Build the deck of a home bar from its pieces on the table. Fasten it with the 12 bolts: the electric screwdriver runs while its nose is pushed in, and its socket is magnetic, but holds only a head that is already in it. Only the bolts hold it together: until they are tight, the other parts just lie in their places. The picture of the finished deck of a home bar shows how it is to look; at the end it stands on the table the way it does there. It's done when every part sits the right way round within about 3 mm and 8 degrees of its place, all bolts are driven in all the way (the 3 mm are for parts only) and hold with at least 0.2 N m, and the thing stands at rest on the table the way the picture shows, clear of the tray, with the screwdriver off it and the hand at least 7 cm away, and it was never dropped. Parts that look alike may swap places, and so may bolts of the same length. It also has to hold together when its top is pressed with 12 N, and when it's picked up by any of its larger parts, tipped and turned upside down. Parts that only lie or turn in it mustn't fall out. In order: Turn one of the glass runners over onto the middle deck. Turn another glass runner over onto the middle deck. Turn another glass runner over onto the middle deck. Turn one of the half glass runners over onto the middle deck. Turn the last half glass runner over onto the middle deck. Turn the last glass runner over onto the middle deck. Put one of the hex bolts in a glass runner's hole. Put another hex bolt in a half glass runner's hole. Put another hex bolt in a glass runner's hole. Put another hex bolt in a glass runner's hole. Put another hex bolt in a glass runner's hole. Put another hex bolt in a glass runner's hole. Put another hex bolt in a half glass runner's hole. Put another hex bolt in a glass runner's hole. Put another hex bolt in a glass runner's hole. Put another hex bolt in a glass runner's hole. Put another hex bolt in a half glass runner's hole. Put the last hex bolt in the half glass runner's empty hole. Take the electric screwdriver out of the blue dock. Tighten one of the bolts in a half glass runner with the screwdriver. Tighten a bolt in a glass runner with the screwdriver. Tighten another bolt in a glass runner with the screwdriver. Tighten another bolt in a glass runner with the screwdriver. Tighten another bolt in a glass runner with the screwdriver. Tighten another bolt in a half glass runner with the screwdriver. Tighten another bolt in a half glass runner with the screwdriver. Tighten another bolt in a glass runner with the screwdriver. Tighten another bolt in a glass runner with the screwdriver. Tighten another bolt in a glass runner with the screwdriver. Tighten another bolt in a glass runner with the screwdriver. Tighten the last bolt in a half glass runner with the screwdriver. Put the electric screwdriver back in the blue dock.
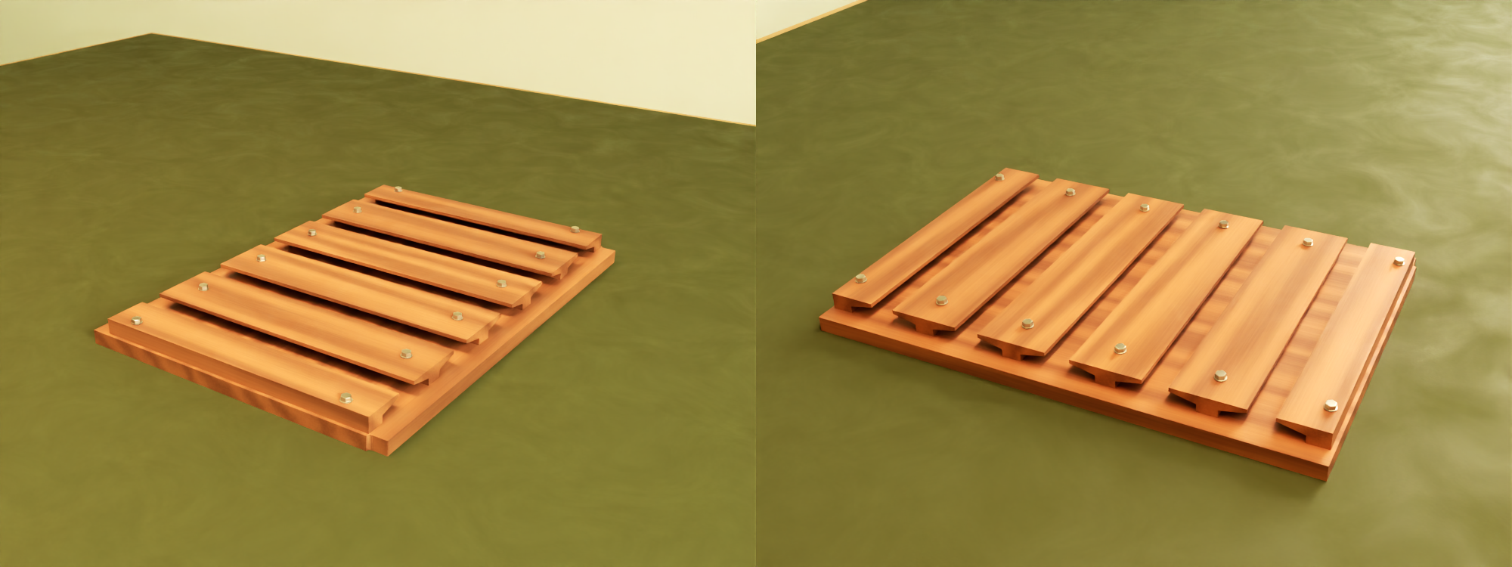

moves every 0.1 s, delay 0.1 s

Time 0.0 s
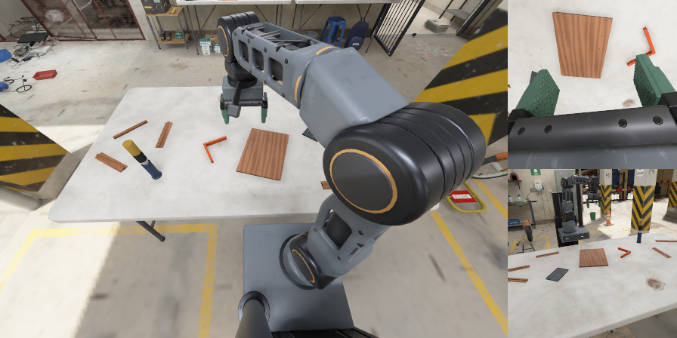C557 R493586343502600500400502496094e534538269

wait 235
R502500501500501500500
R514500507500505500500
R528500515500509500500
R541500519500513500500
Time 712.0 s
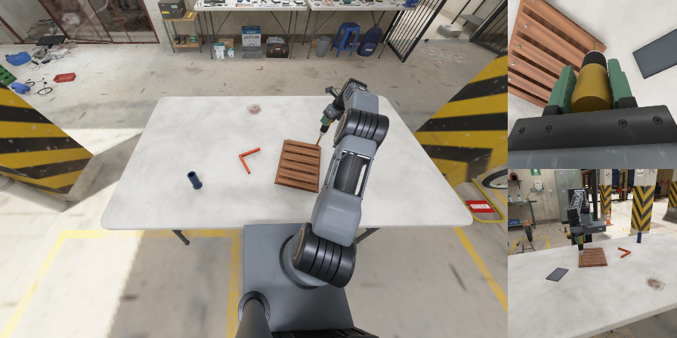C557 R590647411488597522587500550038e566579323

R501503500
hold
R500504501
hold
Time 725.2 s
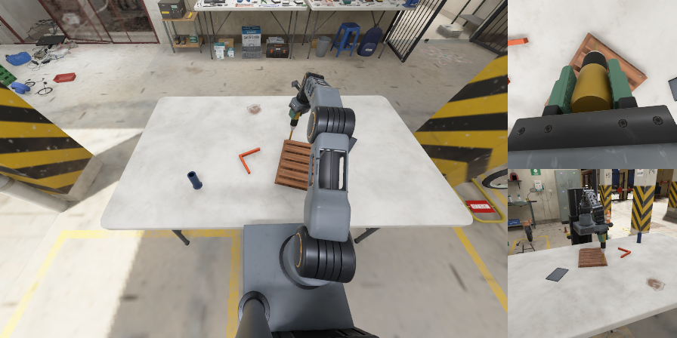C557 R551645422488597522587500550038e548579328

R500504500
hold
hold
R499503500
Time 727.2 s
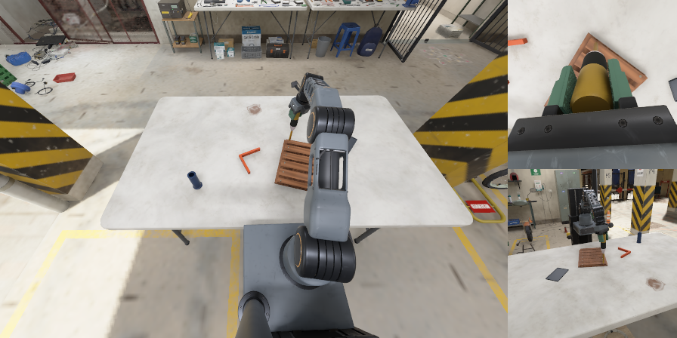C557 R551646422488597522587499550038e548580328

hold
hold
hold
hold
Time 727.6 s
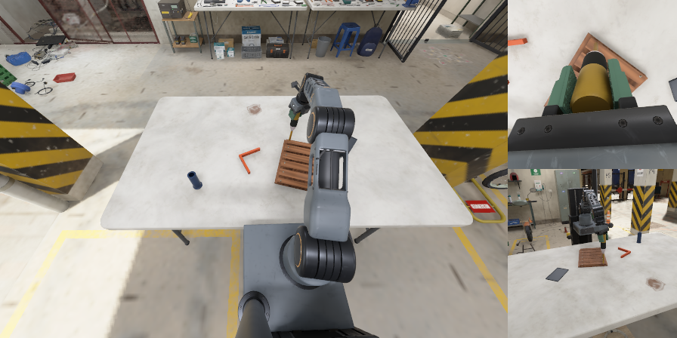C557 R551646422488597522587500550038e548580328

hold
hold
hold
hold
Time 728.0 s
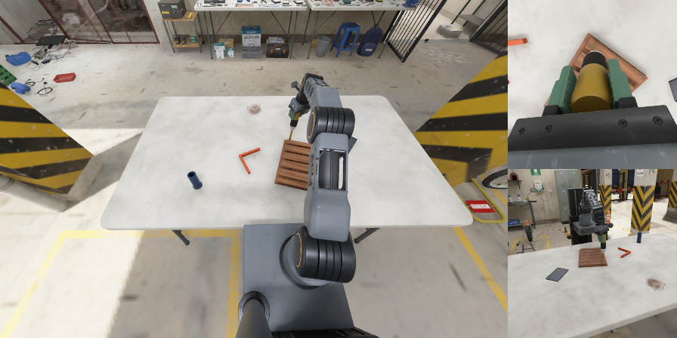C557 R551646422488597522587500550038e548580328

hold
hold
hold
hold
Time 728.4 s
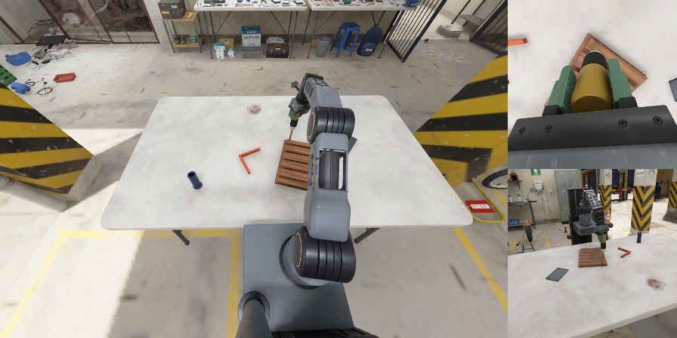C557 R551646422488597522587500550038e548580328

hold
hold
R500504500
hold
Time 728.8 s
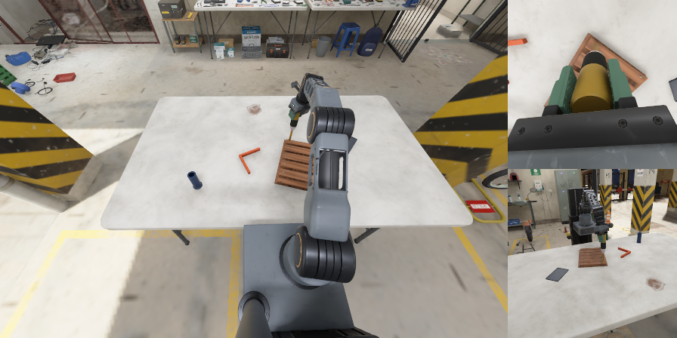C557 R551646422488597522587500550038e548580328

hold
hold
hold
hold
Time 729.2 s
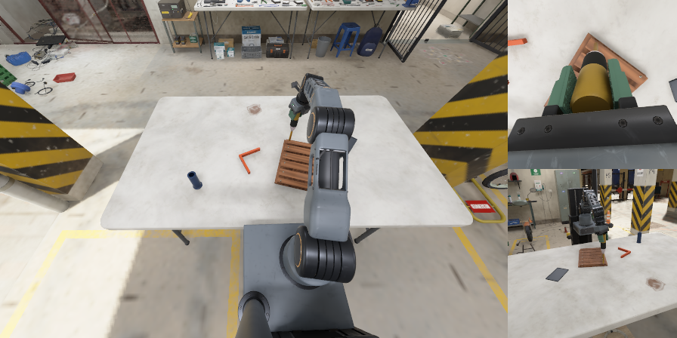C557 R551647422488597522587500550038e548580328

R500504500
hold
hold
R499505500
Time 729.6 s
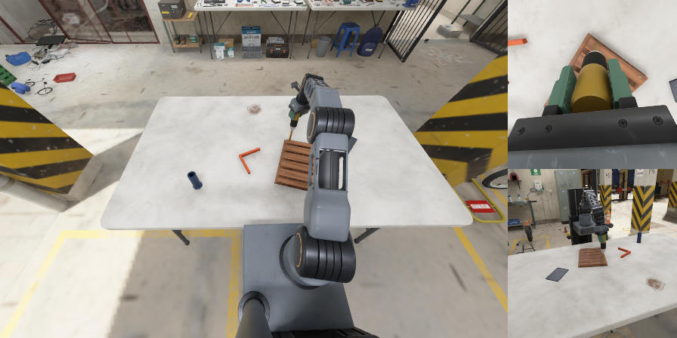C557 R551647422488597522587500550038e548580328

hold
hold
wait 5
R500502500
R501500500
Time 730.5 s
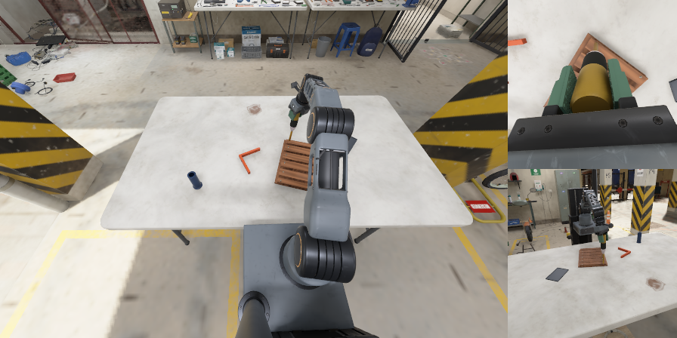C557 R551647422488597522587499550038e548580328

R508500499501500504500
R519501495503500511500
R529502493504500516500
R532504492505500517500
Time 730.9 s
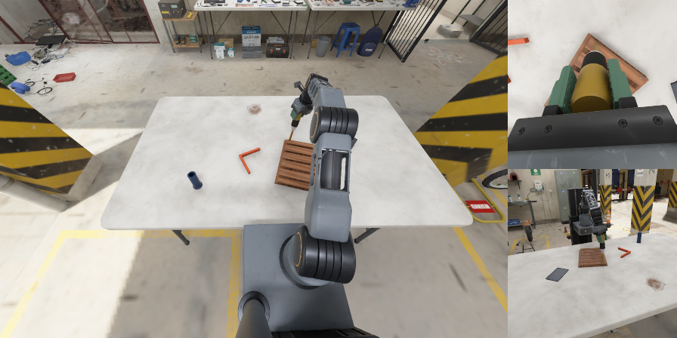C557 R553646421484596522587503550037e552579327

R530506493504500516500
R529508492504500515500
R523505494503500512500
R513500496502500505500
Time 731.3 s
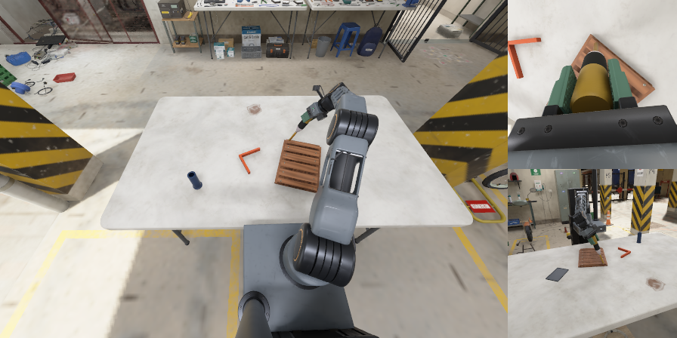C557 R567648418455584530582526551038e563582326

R505495496
R503493493500500499500
R504495493
hold
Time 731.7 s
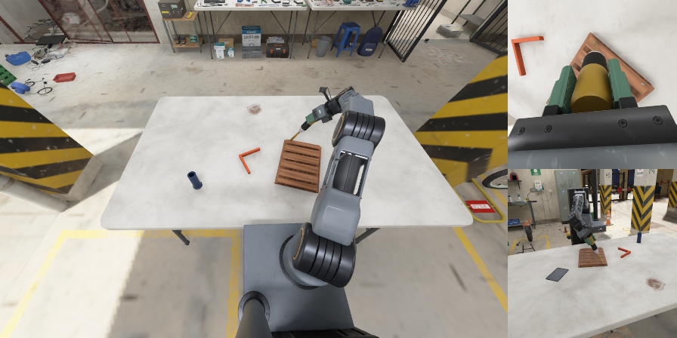C557 R570648416451582531581528552038e566581324

hold
hold
R500499499
hold
hold
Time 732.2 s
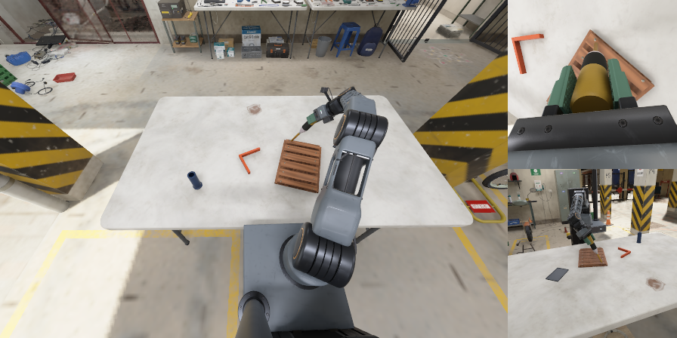C557 R571648414451582531581529552038e566580324

hold
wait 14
R494492498499500497500
R484481494498500493500
R473476490497500488500
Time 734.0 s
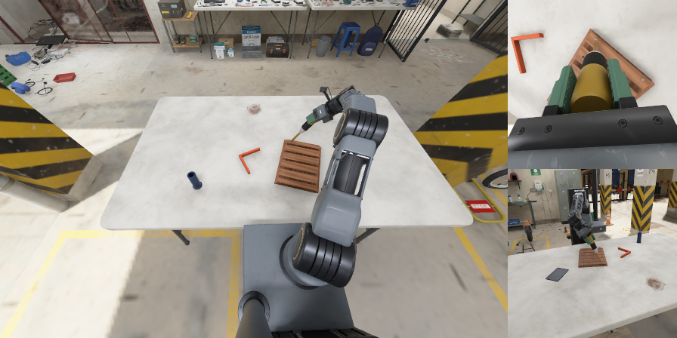C557 R569646414454583530582527551038e565579323

R467480485496500484500
R464490484495500482500
R463496484495500481500
R469503487496500485500
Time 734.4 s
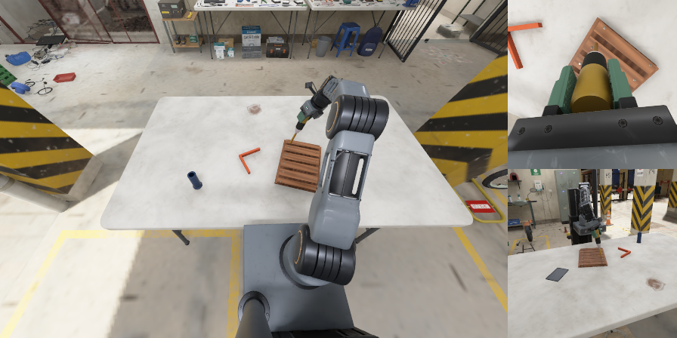C557 R556640408475593525586510550038e554566318

R480508492497500491500
R492508496498500496500
R498504498
hold
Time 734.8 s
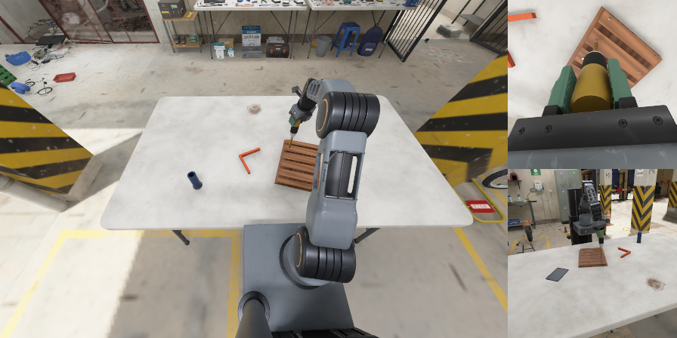C557 R549643405487597522587500550037e547562316

R500498500
hold
hold
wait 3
R500499499500500499500
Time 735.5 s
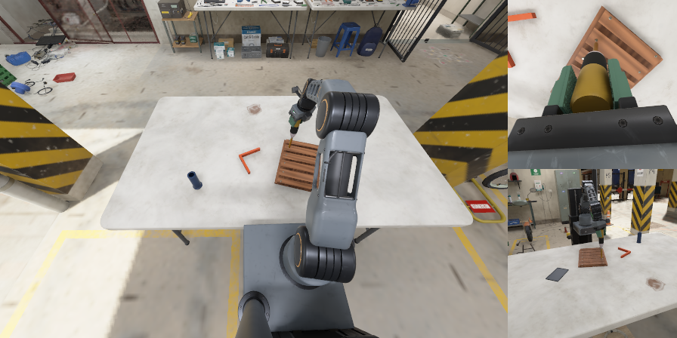C557 R549643405487597522587501550037e547562316

hold
hold
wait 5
R500498501
R500498502
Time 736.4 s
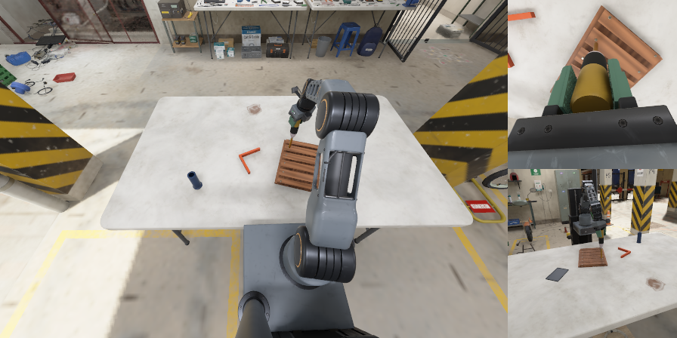C557 R549643405488597522587500550037e547562316

R500499504
R499500504
R499500504
R499500503
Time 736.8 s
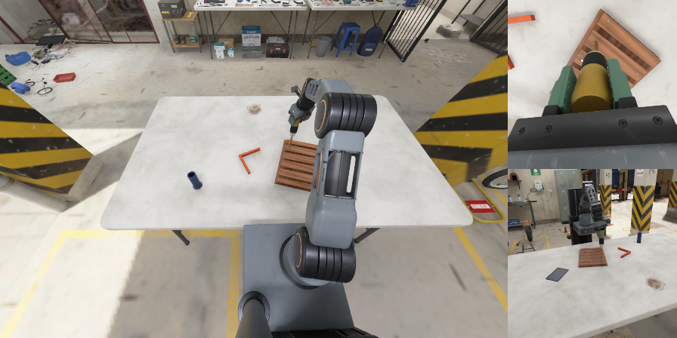C557 R548643407488597522587500550037e547563317

hold
hold
R500499500
hold
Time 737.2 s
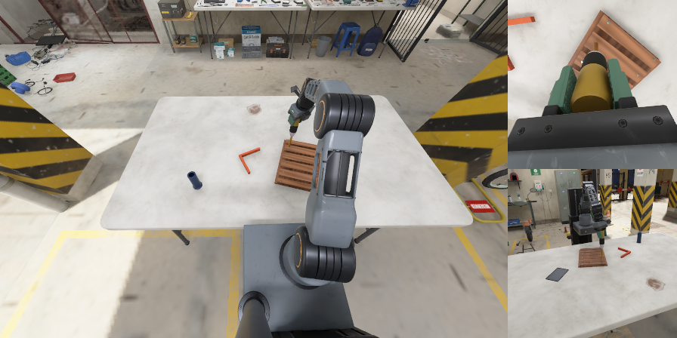C557 R548644407488597522587500550037e547564318

hold
hold
hold
R499498500
hold
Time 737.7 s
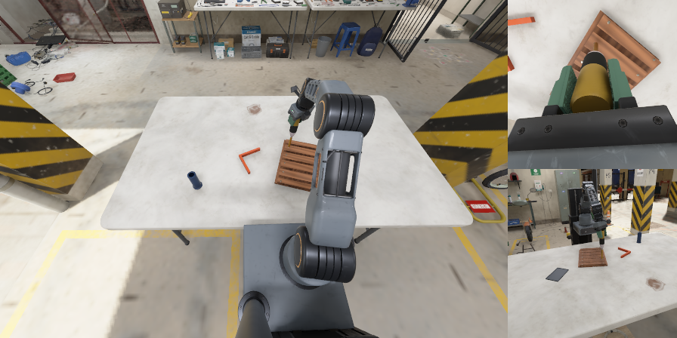C557 R548644408488597522587500550037e547564318

hold
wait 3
R499499499
hold
hold
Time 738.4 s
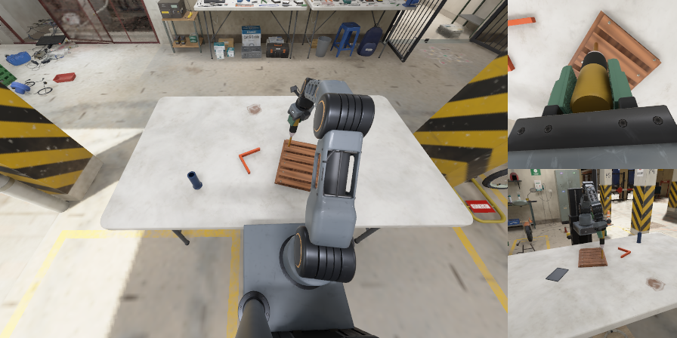C557 R548644407488597522587500550037e546564318

R500500500
R500501500
R500501500
hold
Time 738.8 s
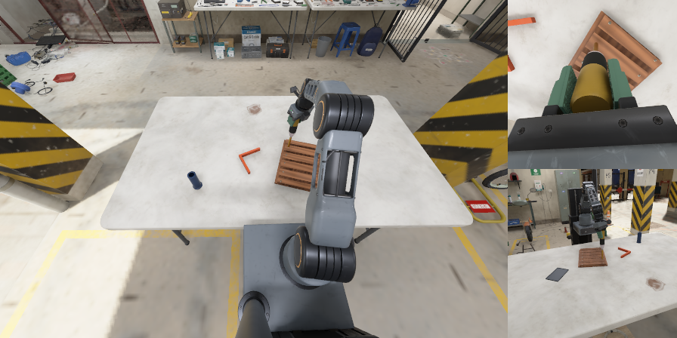C557 R548644407487597522587500550037e546564318

R500499499
R499499499
R498499499
hold
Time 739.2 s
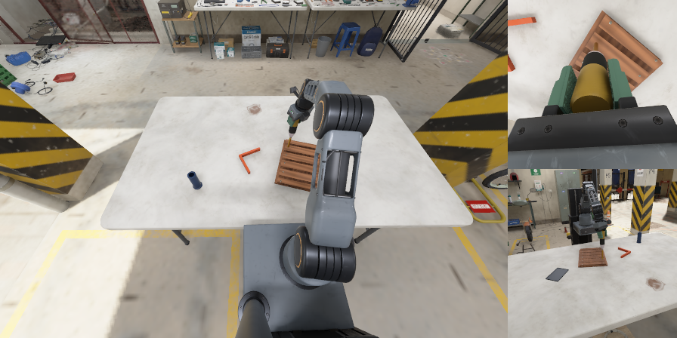C557 R547645407488597522587500550037e546564318

R499500500
R500501500
R500502500
hold
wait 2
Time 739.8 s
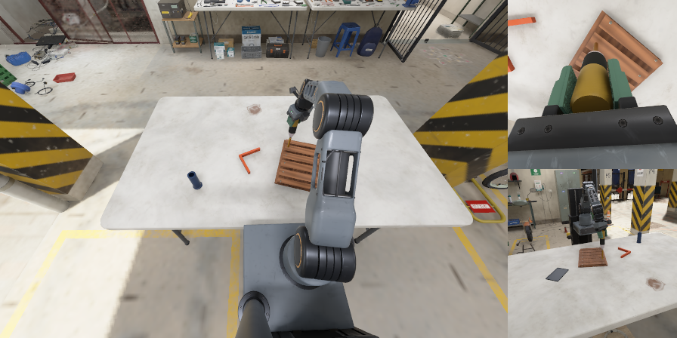C557 R547645407488597522587500550037e546564318

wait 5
R500503500
R500504500
R500505500
hold
hold
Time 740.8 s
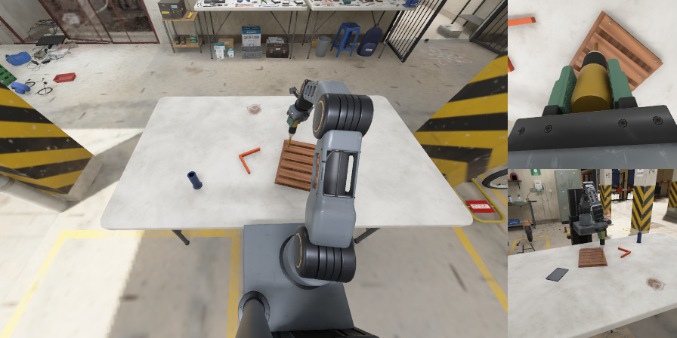C557 R547645407488597522587500550037e546564318

hold
hold
hold
hold
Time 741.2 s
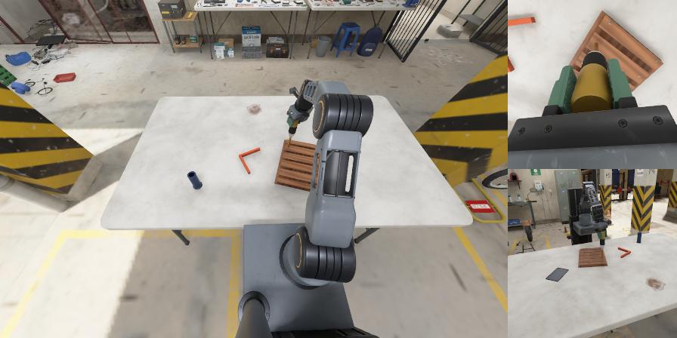C557 R547645407488597522587500550037e546564318

hold
hold
R500504500
hold
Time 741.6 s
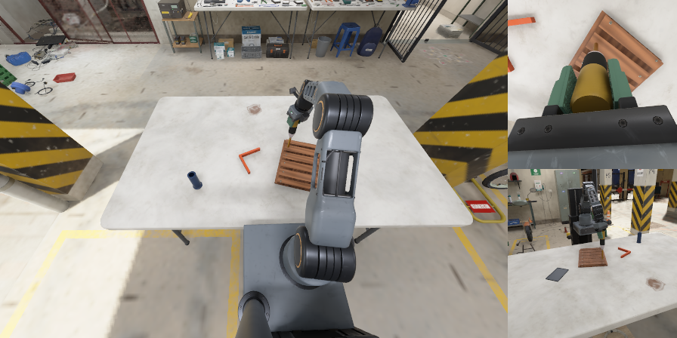C557 R547645407488597522587500550037e546564318

hold
hold
hold
hold
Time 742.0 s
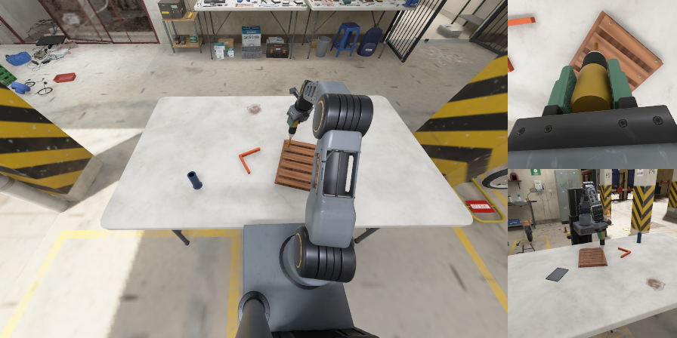C557 R547646407488597522587500550037e546565318

hold
hold
hold
hold
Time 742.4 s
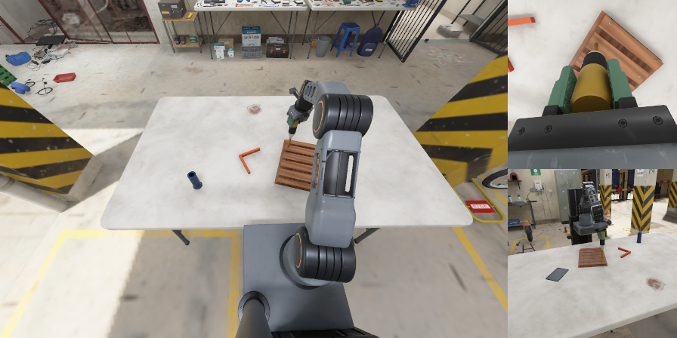C557 R547646407488597522587500550037e546565318

hold
R500504500
hold
hold
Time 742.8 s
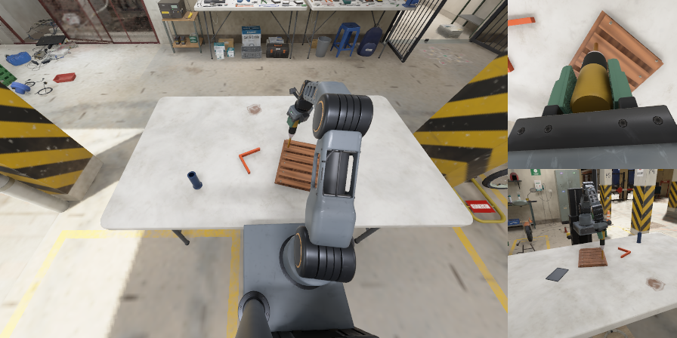C557 R547646407488597522587500550037e546565318

hold
hold
hold
hold
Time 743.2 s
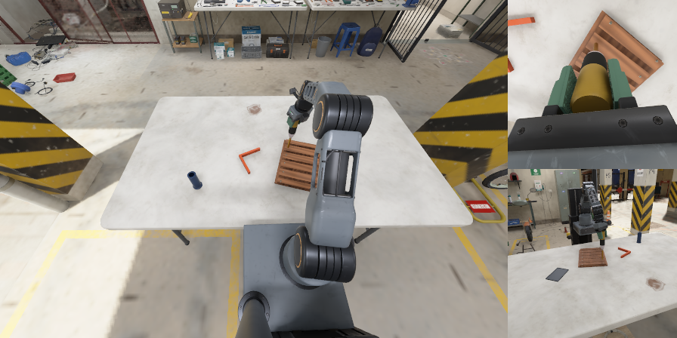C557 R547646407488597522587500550037e546565318

R500504500
hold
hold
hold
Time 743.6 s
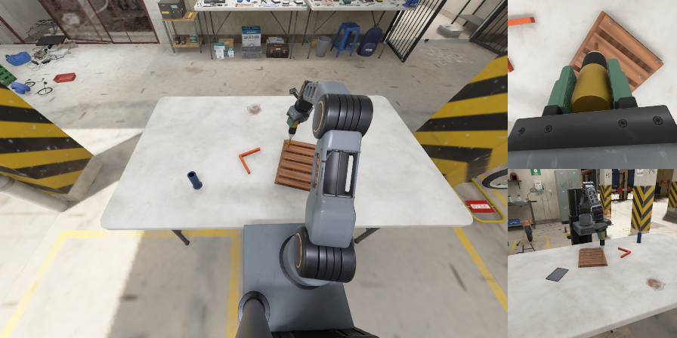C557 R547646407488597522587500550037e546565319

hold
hold
hold
hold
